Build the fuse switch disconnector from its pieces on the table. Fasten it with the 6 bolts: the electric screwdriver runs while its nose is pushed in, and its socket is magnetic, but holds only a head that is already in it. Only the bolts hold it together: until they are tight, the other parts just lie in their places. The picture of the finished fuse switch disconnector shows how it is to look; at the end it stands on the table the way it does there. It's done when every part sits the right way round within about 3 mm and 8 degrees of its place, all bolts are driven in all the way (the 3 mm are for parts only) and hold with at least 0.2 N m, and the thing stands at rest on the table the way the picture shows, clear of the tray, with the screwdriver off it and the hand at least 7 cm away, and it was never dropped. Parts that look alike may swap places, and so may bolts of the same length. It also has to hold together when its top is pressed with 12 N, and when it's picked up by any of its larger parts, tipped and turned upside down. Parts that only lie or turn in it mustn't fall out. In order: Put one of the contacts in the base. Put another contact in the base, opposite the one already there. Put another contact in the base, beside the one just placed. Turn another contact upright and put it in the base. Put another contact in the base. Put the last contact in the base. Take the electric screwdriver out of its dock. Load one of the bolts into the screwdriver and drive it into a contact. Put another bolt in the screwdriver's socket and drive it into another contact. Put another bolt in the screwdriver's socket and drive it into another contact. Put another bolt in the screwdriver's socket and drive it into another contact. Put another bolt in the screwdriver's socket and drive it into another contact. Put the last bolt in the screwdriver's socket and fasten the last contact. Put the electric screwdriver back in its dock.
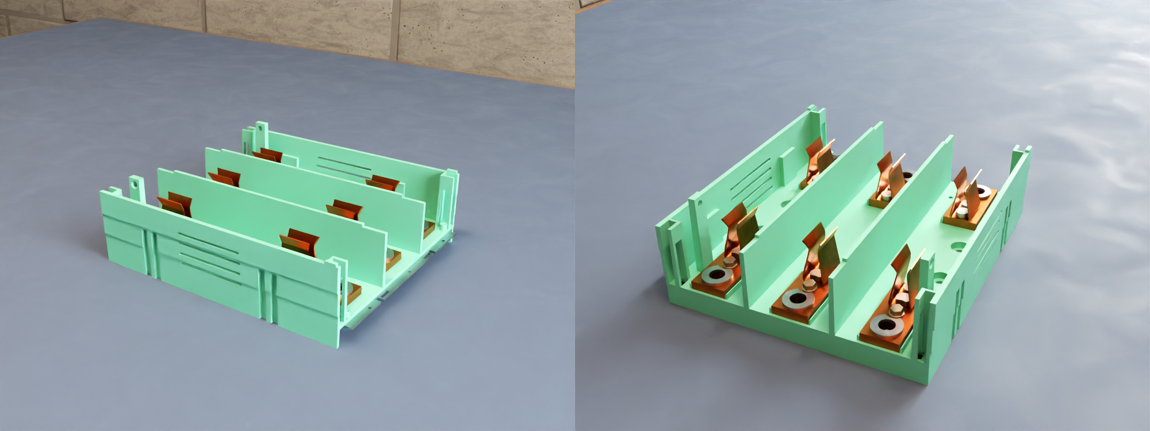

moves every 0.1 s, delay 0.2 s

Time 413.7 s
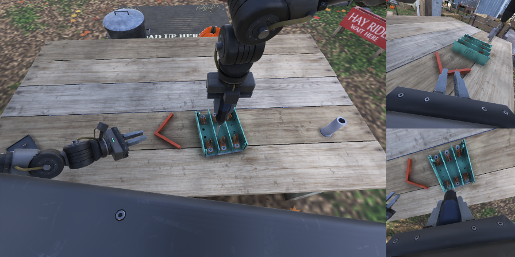C560 R527606328500600500600500504033e581514319 L452649329574543552558499419016e356582277 E507560

R507525499 L441501499490500513500
R501523500 L439501499490500513500
R499515501 L439503498490500513500
R499506500 L440505497489499513500
L441505498490499513500
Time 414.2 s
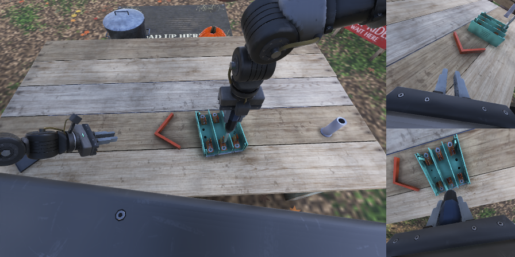C560 R534617327500600499600500504033e589521320 L424650328562565544559498419016e348562268 E507560

R500499499 L440506500490499514500
L440508501490499514500
L440508500490499513500
L438507498490499513500
L439505498490500514500
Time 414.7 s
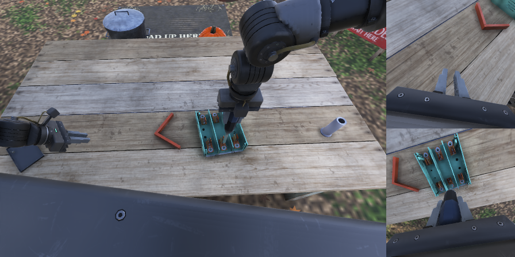C560 R534618327500600500600500504033e588522321 L395653328545583532561497421016e346552263 E507560

L440505499490500514500
L441505499490499514500
L440505499490499514500
L440506499490499514500
L442507500490499513500
